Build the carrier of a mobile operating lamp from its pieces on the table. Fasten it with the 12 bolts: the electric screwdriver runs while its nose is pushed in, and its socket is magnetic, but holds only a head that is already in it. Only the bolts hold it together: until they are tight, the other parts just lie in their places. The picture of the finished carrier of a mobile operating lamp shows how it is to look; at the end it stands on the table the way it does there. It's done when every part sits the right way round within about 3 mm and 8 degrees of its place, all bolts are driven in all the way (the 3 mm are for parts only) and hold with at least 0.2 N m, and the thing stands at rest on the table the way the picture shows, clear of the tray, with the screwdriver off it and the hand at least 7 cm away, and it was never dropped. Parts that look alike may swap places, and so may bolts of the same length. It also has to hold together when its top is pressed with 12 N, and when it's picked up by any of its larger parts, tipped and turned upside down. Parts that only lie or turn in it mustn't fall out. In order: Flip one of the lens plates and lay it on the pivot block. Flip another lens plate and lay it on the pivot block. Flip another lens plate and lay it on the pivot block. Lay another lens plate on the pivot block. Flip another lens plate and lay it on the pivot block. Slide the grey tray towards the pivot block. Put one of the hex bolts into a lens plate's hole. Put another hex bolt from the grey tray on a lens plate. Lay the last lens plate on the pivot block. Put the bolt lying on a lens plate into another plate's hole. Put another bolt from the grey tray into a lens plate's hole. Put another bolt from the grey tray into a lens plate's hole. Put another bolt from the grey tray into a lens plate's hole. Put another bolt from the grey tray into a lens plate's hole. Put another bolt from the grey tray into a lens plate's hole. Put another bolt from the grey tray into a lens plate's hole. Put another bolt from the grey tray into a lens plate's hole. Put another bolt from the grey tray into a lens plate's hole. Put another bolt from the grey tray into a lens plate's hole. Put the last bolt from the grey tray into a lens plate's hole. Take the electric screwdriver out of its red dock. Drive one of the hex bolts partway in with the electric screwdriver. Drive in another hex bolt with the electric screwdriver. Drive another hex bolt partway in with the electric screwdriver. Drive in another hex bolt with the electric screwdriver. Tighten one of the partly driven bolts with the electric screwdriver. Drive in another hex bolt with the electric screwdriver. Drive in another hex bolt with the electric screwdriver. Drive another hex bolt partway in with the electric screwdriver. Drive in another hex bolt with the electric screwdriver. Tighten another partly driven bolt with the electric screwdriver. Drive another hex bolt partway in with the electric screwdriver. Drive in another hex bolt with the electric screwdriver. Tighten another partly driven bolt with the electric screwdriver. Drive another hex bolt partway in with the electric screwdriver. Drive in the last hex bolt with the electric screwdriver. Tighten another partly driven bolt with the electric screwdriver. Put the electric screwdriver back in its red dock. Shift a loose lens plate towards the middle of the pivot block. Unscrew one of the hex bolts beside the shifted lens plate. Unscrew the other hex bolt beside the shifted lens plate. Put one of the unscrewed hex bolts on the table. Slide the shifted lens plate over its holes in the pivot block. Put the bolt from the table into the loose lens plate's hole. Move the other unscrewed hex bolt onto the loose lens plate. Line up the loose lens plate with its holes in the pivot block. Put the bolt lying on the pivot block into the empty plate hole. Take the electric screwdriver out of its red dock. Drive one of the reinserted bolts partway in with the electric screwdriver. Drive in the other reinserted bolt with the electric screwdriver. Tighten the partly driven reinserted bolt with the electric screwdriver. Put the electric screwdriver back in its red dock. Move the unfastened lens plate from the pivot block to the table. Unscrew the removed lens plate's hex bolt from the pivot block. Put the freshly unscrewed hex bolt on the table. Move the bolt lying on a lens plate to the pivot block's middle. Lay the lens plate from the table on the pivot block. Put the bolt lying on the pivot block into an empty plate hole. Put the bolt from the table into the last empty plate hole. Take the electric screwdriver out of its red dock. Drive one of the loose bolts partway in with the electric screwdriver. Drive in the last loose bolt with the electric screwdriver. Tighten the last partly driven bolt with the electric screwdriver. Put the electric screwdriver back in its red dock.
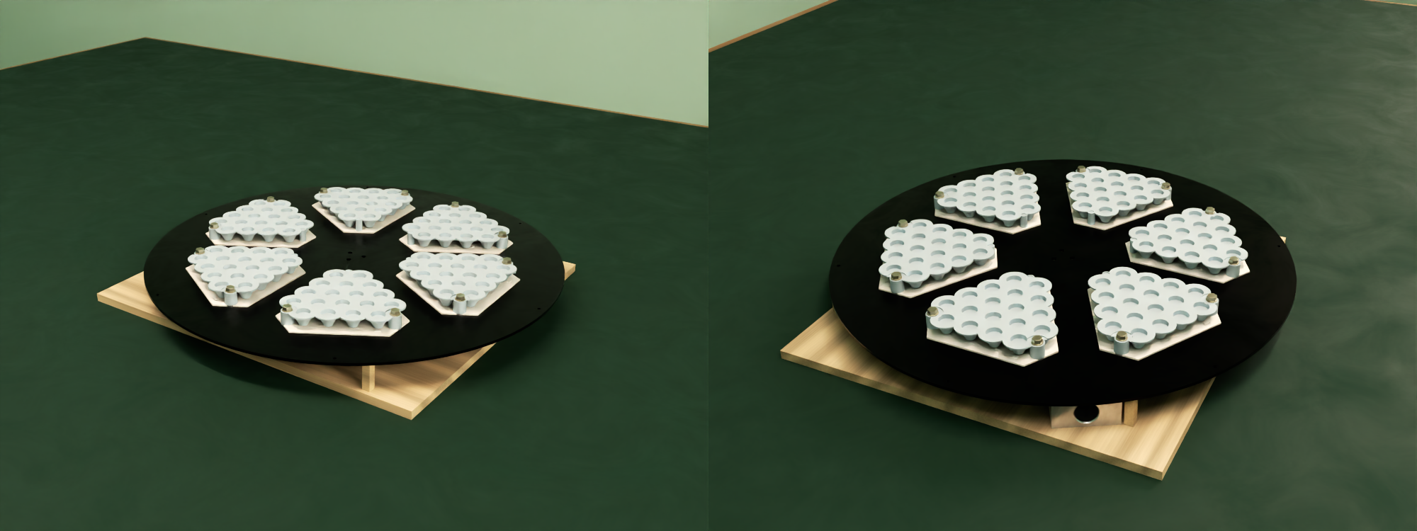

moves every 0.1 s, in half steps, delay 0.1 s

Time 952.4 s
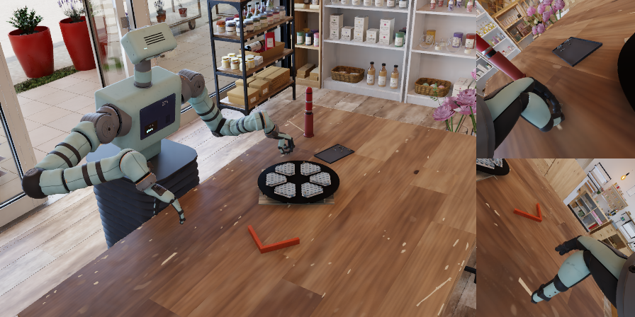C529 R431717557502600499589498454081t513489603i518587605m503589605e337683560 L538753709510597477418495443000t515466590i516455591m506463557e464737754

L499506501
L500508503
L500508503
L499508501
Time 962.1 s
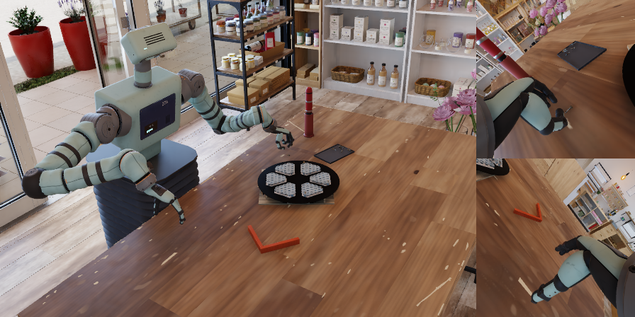C529 R431717557502600500589498454081t513489603i518587605m503589605e337684560 L536747711511597477418496443007t515474591i515447591m506463562e469731763

Le552424556
Le553418549
Le553414540
Le551410529
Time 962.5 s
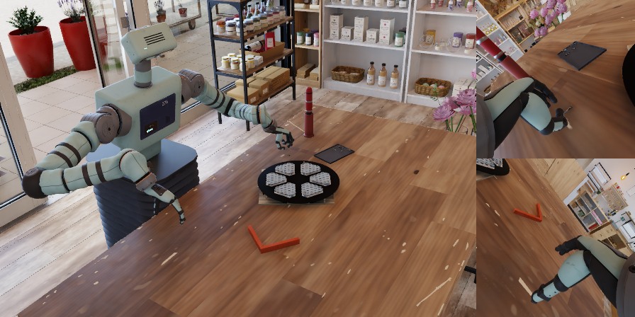C529 R431717557502600499589498454081t513489603i518587605m503589605e337684560 L536747711511597477418496443007t515474591i515447591m506463562e480713774

Le535436516
hold
hold
hold
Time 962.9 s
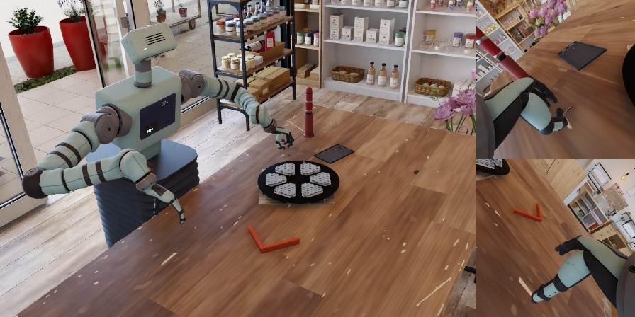C529 R431717557502600499589498454081t513489603i518587605m503589605e337683560 L536747711511597477418495443007t515474591i515447591m506463562e485705776

hold
hold
hold
L499498501
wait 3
L499496501500504500500
L499492501500510500500
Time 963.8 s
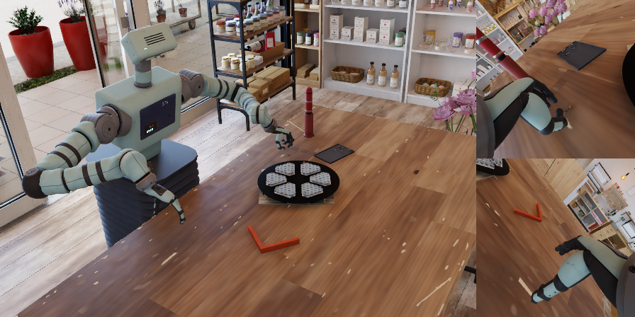C529 R431717557502600499589498454081t513489603i518587605m503589605e337683560 L536747711510597476418495443007t515474591i515447591m506463562e484704776

L501488501500516500500
L503482500500526500500
L501478499500534500500
L500476500500536500500
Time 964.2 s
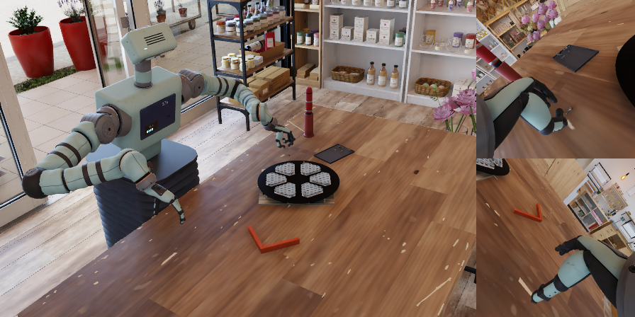C529 R431717557502600499589498454081t513489603i518587605m503589605e337683560 L537745711506597475410495457007t515474591i515447591m506463562e484698780

L500476500500536500500
L501476499499538499500
L503478497499538499500
L503478500500536500500
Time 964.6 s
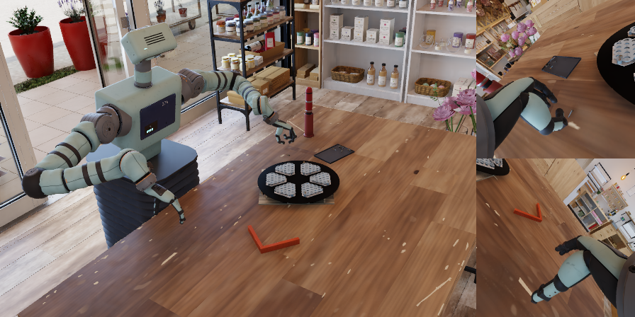C529 R431717557502600499589498454081t513489603i518587605m503589605e337684560 L537740710499597475401496485007t515474591i515447591m506463562e482690785

L501478501499536501500
L503478500499538501500
L501478499500538500500
L501478499499536499500
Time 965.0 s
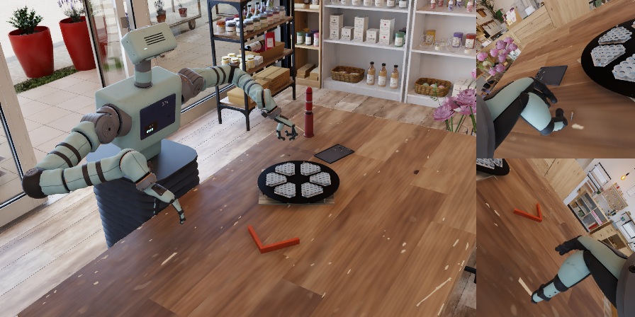C529 R431717557502600499589498454081t513489603i518587605m503589605e337684560 L539736709492597476401495514007t515474591i515447591m506463562e481683787

L504482499499536499500
L501490499500538500500
L501496499500538500500
L501498499500536500500
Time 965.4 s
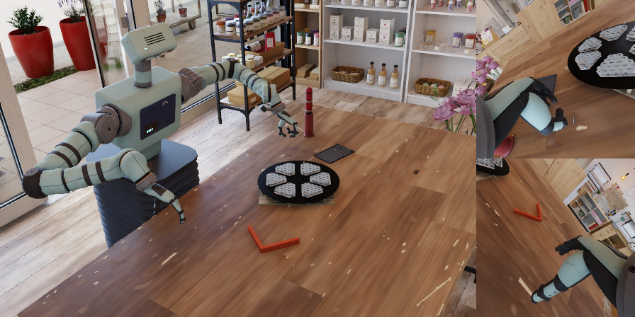C529 R431717557502600499589498454081t513489603i518587605m503589605e337684560 L539733708485597479409495541007t515474591i515447591m506463562e481678788

L501500499500536500500
L501502499500538500500
L501502499500538500500
L500502497500536500500
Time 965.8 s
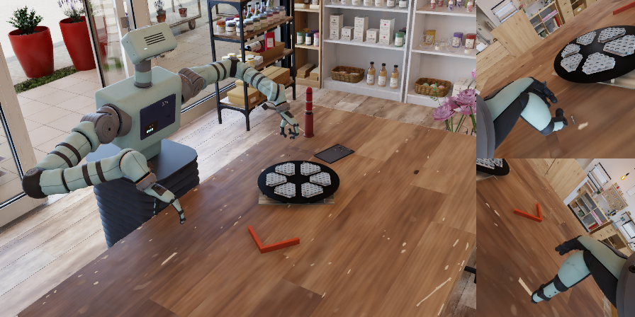C529 R431717557502600499589498454081t513489603i518587605m503589605e337683560 L540734707480597484424495565007t515474591i515447591m506463562e484679786

L499502499500536500500
L500502500500538500500
L501502499500538500500
L500500497500538500500
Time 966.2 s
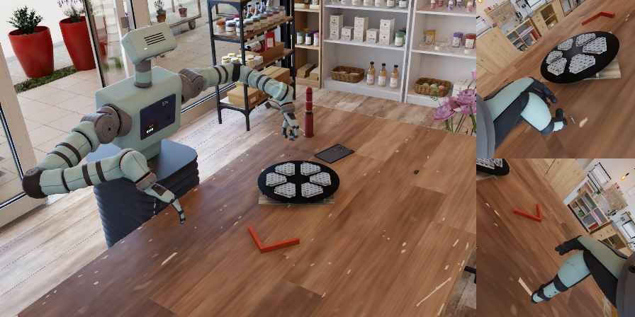C529 R431717557502600499589498454081t513489603i518587605m503589605e337683560 L540735706476597491446495584007t515474591i515447591m506463562e487685782

L500502497500536500500
L500504497499536499500
L500506497499538499500
L501510499500538500500
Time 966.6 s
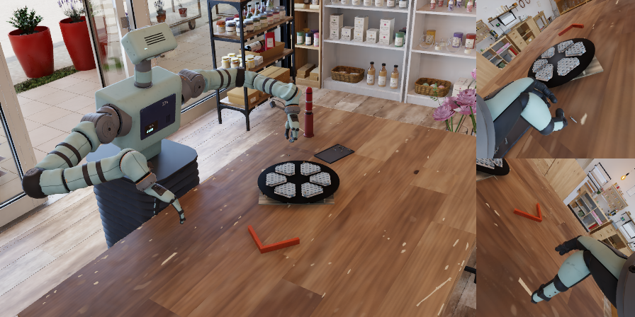C529 R431717557502600499589498454081t513489603i518587605m503589605e337683560 L540737705474597497473496596007t515474591i515447591m506463562e491690777

L500512497500536500500
L500512497501536499500
L500512497501536499500
L501512499500536500500
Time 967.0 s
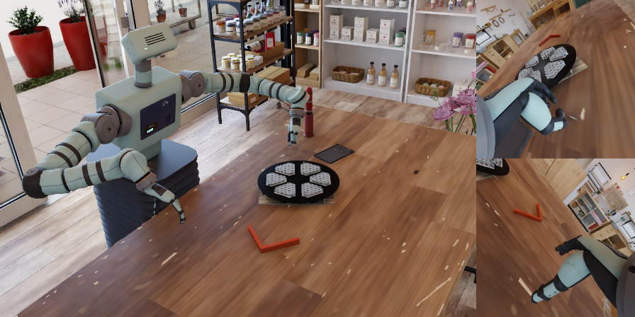C529 R431717557502600499589498454081t513489603i518587605m503589605e337683560 L540740704475597505501495600007t515474591i515447591m506463562e496694770

L501514499500536500500
L500516497500536500500
L499516499501538499500
L497514497501538499500
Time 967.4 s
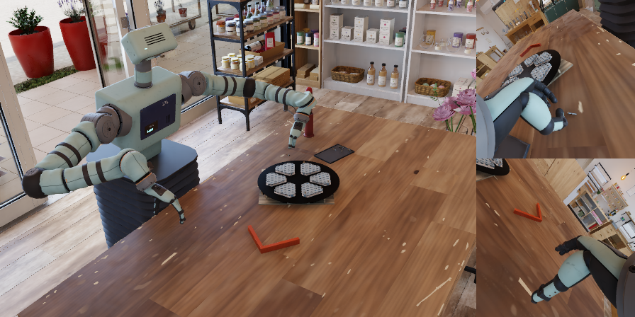C529 R431717557502600499589498454081t513489603i518587605m503589605e337683560 L541744704477597511529496596007t515474591i515447591m506463562e501697762

L499512496500536500500
L500512497500534500500
L499510499501530499500
L497506500501520499500
